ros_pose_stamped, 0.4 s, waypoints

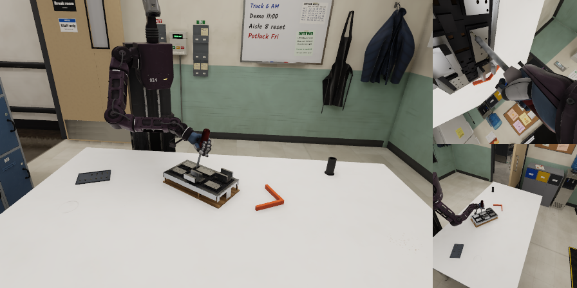R 543 80 171, 97 9 -24, -19 89 -42, 0, tips 31 53 86, 16 28 63, 4 27 63, -7 23 60, -18 22 60. Base. Camera 1461 -366 671, -81 43 -41, 46 89 2
pose: {position: {x: 0.5432, y: 0.0798, z: 0.1713}, orientation: {x: -0.209, y: 0.759, z: -0.108, w: 0.607}}
gripper: {position: 0.0000}
thumb: {thumb_x: 0.0308, thumb_y: 0.0534, thumb_z: 0.0865}
index: {index_x: 0.0163, index_y: 0.0281, index_z: 0.0625}
middle: {middle_x: 0.0042, middle_y: 0.0266, middle_z: 0.0626}
ring: {ring_x: -0.0071, ring_y: 0.0226, ring_z: 0.0601}
little: {little_x: -0.0176, little_y: 0.0222, little_z: 0.0598}
base: {forward: 0.0000, left: 0.0000, turn_left: 0.000}

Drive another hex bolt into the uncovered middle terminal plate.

pose: {position: {x: 0.5418, y: 0.0795, z: 0.1686}, orientation: {x: -0.210, y: 0.760, z: -0.108, w: 0.606}}
thumb: {thumb_x: 0.0287, thumb_y: 0.0632, thumb_z: 0.0804}
index: {index_x: 0.0173, index_y: 0.0381, index_z: 0.0446}
middle: {middle_x: 0.0037, middle_y: 0.0356, middle_z: 0.0456}
ring: {ring_x: -0.0090, ring_y: 0.0346, ring_z: 0.0414}
little: {little_x: -0.0184, little_y: 0.0342, little_z: 0.0378}
